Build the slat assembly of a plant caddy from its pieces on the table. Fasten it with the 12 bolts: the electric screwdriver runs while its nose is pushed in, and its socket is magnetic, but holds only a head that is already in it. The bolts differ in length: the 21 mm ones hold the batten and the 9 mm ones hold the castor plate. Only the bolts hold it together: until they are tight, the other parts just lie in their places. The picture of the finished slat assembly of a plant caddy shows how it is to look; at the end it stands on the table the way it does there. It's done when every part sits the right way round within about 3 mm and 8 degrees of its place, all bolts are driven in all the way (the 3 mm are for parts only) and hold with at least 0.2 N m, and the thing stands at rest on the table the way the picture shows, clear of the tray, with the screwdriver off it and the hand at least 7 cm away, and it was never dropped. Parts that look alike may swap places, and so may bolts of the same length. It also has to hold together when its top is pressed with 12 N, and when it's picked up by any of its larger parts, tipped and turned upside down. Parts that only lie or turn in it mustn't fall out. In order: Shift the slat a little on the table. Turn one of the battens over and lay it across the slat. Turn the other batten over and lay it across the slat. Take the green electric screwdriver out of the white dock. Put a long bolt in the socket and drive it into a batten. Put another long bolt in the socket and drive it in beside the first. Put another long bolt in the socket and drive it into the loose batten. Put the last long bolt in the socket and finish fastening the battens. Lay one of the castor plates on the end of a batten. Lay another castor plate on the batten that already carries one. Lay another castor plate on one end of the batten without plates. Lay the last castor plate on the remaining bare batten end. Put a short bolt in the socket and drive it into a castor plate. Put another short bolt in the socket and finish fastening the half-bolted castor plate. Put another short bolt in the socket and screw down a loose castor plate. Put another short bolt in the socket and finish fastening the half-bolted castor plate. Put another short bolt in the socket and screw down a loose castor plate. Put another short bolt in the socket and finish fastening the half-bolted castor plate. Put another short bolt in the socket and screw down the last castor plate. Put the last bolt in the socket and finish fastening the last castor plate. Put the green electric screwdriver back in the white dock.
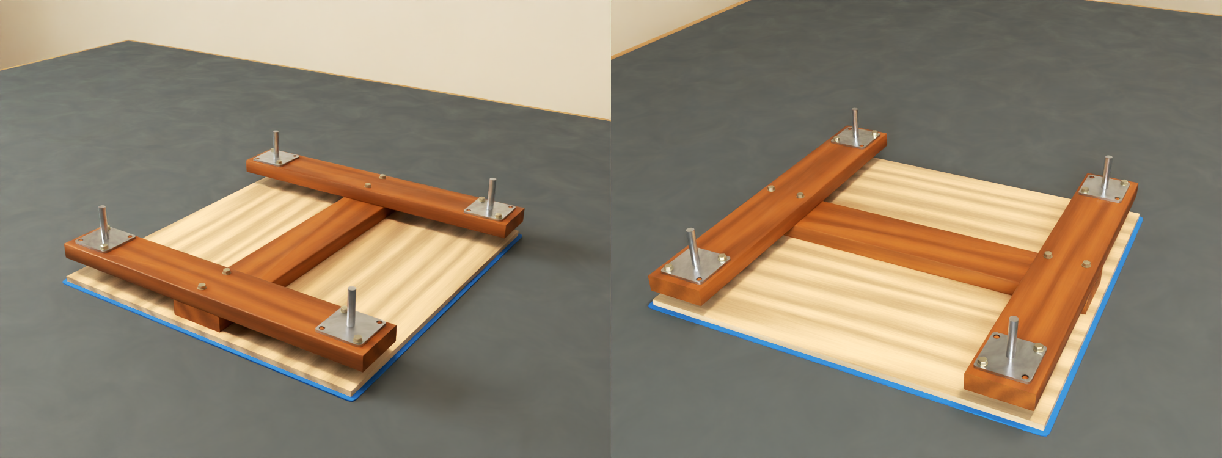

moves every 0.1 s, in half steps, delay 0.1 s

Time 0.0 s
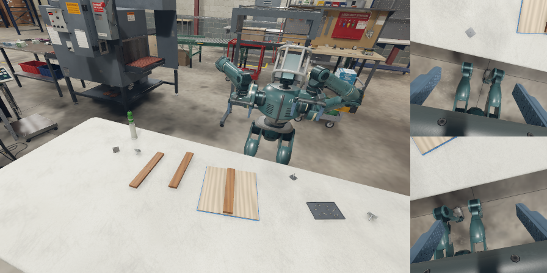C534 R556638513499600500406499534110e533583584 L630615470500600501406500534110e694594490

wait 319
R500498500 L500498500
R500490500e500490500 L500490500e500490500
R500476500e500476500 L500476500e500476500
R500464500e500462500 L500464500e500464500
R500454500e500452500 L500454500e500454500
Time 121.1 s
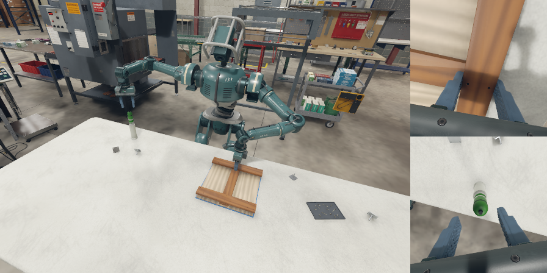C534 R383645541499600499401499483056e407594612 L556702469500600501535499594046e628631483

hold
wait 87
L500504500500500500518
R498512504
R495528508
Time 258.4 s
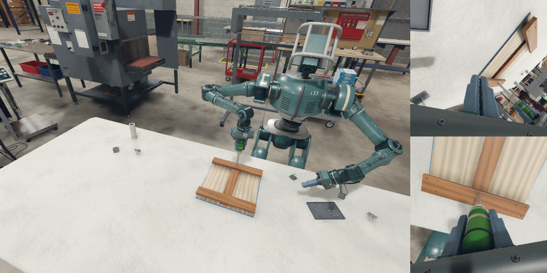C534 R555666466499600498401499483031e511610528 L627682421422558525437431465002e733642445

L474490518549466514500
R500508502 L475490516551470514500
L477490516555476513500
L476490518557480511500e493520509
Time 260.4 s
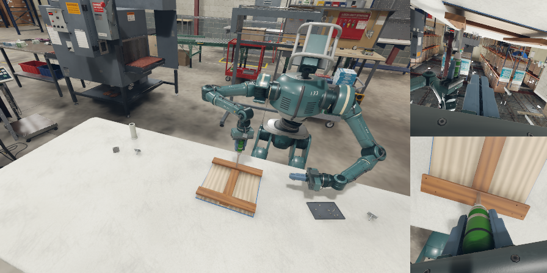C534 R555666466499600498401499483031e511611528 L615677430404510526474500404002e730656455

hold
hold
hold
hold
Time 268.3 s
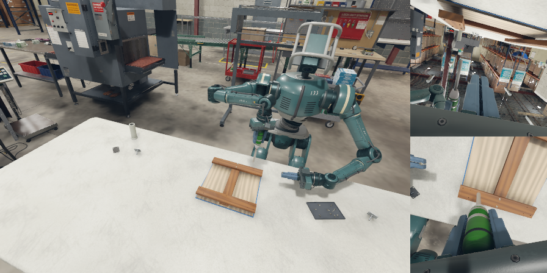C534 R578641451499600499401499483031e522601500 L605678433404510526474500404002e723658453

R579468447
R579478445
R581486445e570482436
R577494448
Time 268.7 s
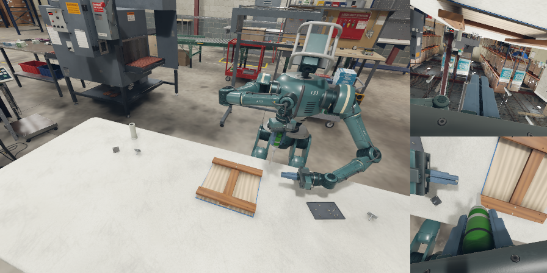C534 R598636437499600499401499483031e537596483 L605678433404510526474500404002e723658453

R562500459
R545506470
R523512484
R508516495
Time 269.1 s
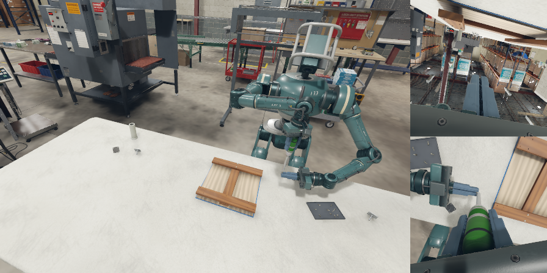C534 R606637432499600499401499483031e547596476 L605678433404510526474500404002e723659453

R500510498
hold
hold
hold
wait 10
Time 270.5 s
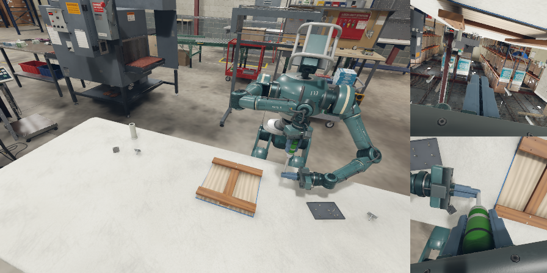C534 R606639431499600498401499483031e547597476 L605678433404510526474500404002e723659453

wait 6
R500500502
R500502504
R499506506
R499506508
R497506508
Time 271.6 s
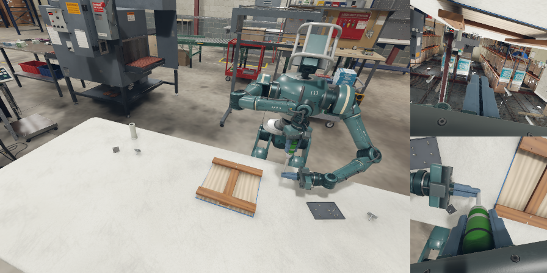C534 R606640433499600498401499483031e546598477 L605678433404510526474500404002e723659453

R498506504
R500506502
hold
hold
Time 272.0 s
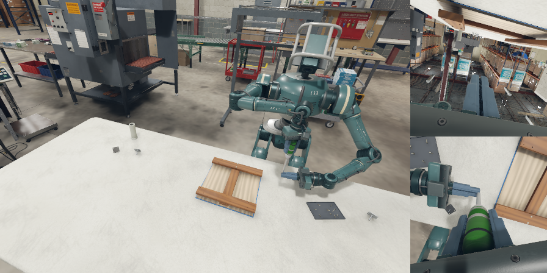C534 R606641433499600498401499483031e545599477 L605678433404510526474500404002e723659453

R500500500502500500500
hold
hold
hold
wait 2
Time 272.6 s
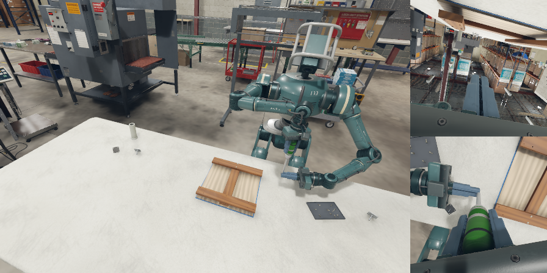C534 R606641433499600498401499483031e545599477 L605678433404510526474500404002e723659453

R500498502500502500500
R500500502500518500500
R500500500502536500500
R500500500502544500500e502492500
R502500500500546500500
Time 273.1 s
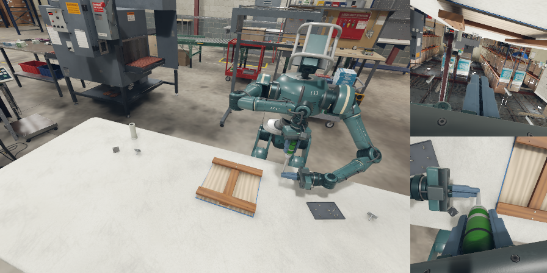C534 R606641433499600499400499502031e545598477 L605678433404510526474500404002e723659453

R500500500500546500500
R500500500502546500500 L500498500
R500500500502546500500
R500500502500546500500
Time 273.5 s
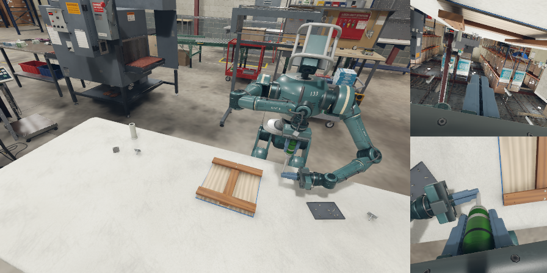C534 R606641433499600499407499537031e546597477 L605678433404510526473500404002e723659452

R500500502500546500500
R500502500502546500500
R500502500502546500500e502492498
R500502500500544500500
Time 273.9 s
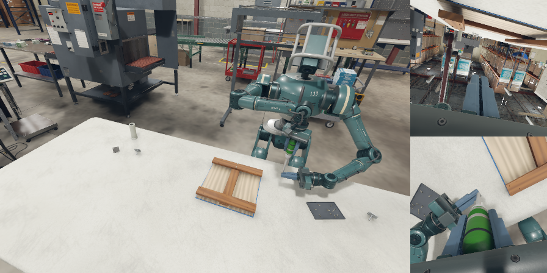C534 R606641433498600500426499567031e546597477 L605678433404510526473500404002e723658453

R500502502500528500500
R500502502502510500500
hold
hold
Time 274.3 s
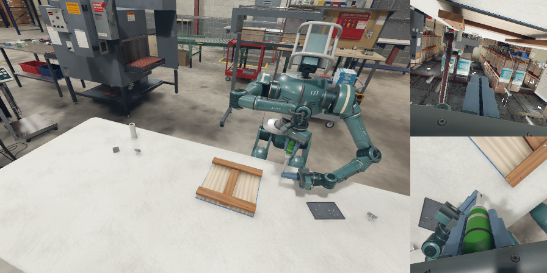C534 R606642433499600500439499579031e546597477 L605678433404510526473500404002e723658453

hold
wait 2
L500498498500500500514
L500500498500500500507
hold
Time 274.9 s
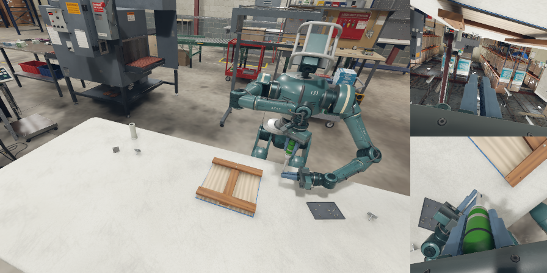C534 R606642433498600501438499579031e546597477 L605678433404510526474500404010e723658453

R492492495500496500500 L514500499
R479484492500492500500 L533496491
R455486482500482500500 L546498484488504497500
R430496474500470500500 L546502482469508489500
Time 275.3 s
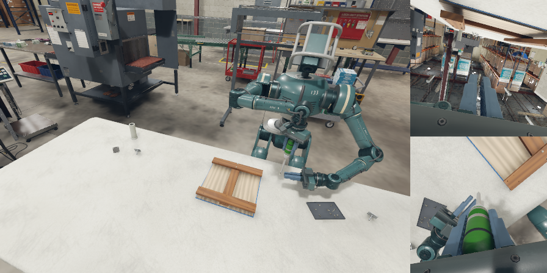C534 R601640431498600501432498574031e544596478 L611677431404512527473497404007e727656453

R412504468500464500500 L544504480453512484500
R406508468498462500500 L542506477445514483500
R407508466498460500500 L540508477443516481500
R407504466500460502500 L540508475443516481500
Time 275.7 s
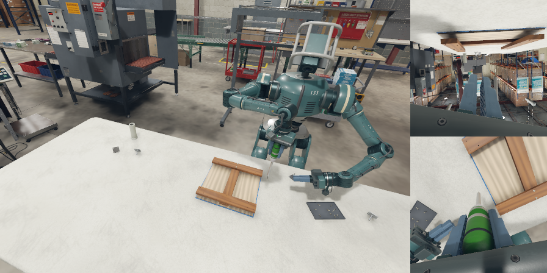C534 R581642424499600499414500551031e536599484 L621679426410535527461465415007e733647450

R407504466500460502500 L540508475445520481500
R409508466500460500500 L542510477450526480500
R409508466500460500500e491498507 L542510476452530480500
R409506466498460502500 L542510476452532478500e506468482
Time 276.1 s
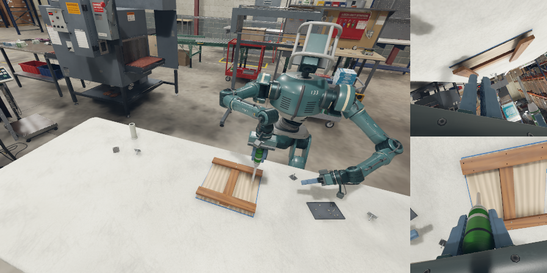C534 R560643416499600500403499523031e533600486 L630681420422558524440442444007e736639447

R411504466498460502500e504498498 L542512476452532478500
R409506466500460500500 L542512476454534478500
R417506467498462500500 L544508474458538478500
R428522474500468502500 L544514478462542477500
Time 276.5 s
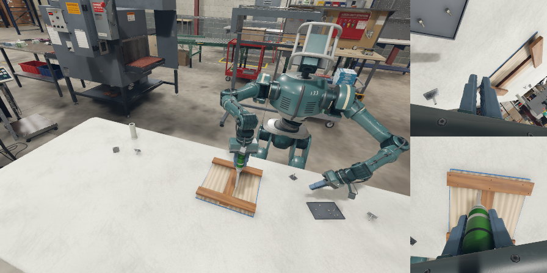C534 R540645409500600499400500493031e536600484 L640683415439577518421441485007e737634444

R451536482500478502500 L544516478464544475500
R479548492 L544514476466544475500
R496546498 L544514474468544475500
R500532500 L544514474470546473500
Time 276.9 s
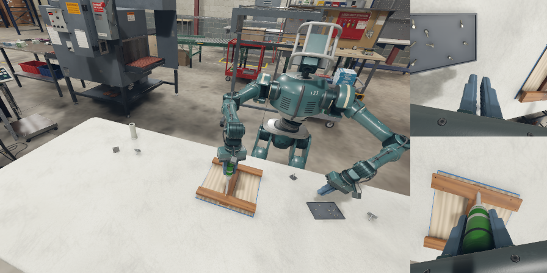C534 R533655407499600499401499484031e538604482 L650687409460591513413458528007e735631441

R502520500 L546516476474548472500
R502518500500498500500 L546516476480550472500
R500512500 L544518476482552470500e483486483
Re500496500 L542518476482550470500
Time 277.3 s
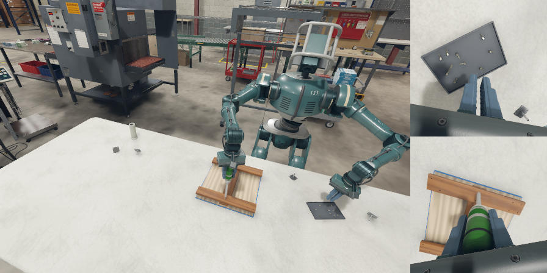C534 R533659407499600498401499483031e538607482 L660691403485599507426484565007e732628438

L536516479486542477500
L525518486489530483500
R502500500 L513522493493516489500
L504524496
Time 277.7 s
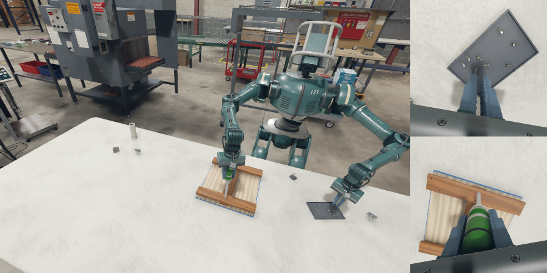C534 R533659407499600499401499483031e538606482 L666695400500600501442500582007e730627437

L502518498
L502508500
hold
hold
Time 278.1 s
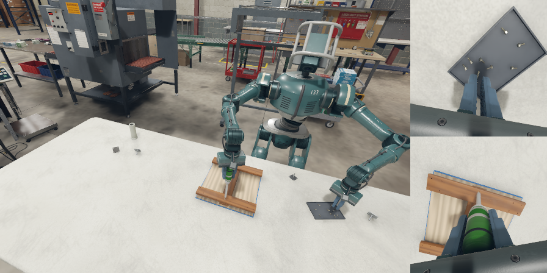C534 R533659406499600498401499483031e538606482 L666697399500600500442500582007e730628437

hold
hold
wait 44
R500502502 L502508502
R498506502 L504522504
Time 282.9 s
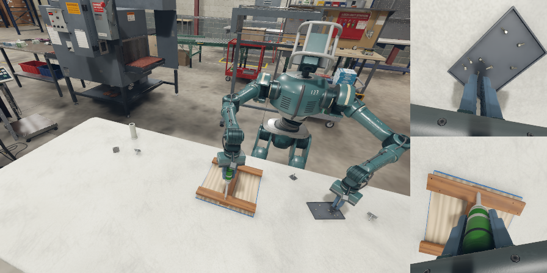C534 R533659407499600498401499483031e537606482 L666697399500600500442500582007e730628437

R498510502 L506530504
R500508500 L506528503
R500504500 L504522502
L502516500
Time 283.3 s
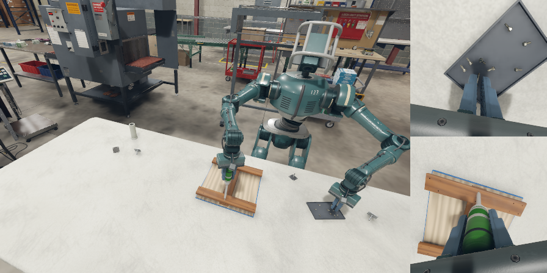C534 R533661407499600499401499483031e537607482 L667703400500600500442500582007e730630438

L500512500
L498512502
L500508502
hold
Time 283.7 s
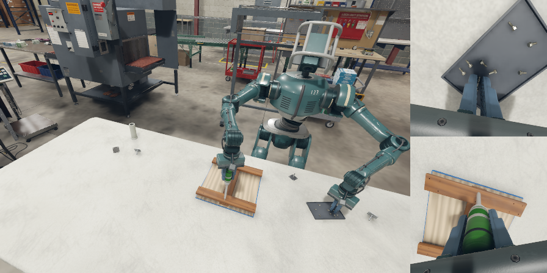C534 R533661407499600499401499483031e537607482 L667706400500600500442500582007e729631438

hold
L500502500
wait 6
R500500500 L500502500500500500493
R500506500
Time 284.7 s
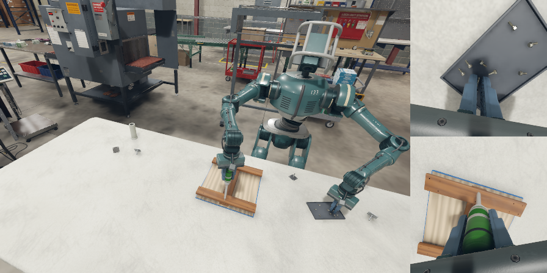C534 R533661407499600498401499483031e537607482 L667706400500600500442500582003e729631438

R500514500
R500516500
R500514500
hold
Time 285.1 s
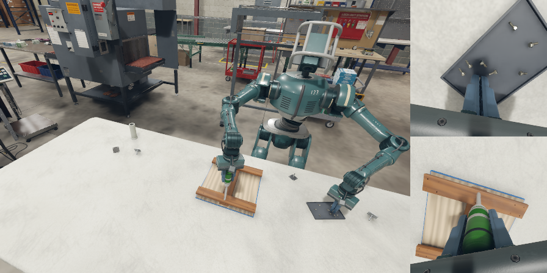C534 R533664407499600498401499483031e537609482 L667706400500600500442500582002e729631438

hold
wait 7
L500500500
R500508500 L498484500
R500510500 L496464502
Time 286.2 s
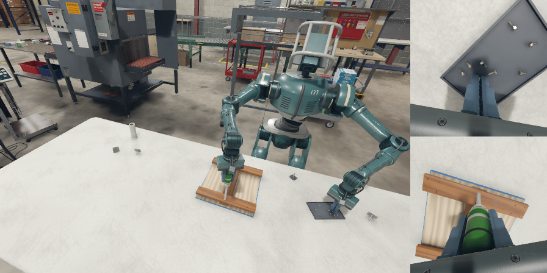C534 R533664407499600499401499483031e538609482 L667705401500600500442500582002e729631438

R500512500 L485458509505486508500
R500514500 L473462514512466519500
L464468519516456525500
R498512500 L458472521518452530500
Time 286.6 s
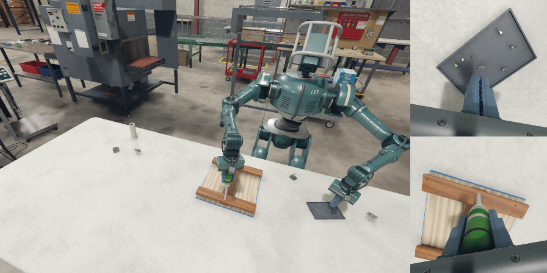C534 R533665407499600498401499483031e538609482 L662696404487599506427486567002e732629439

L456476522518450530500
L456476522518450528500e521500514
R500512500 L456476522524454526500
L458478523530456525500
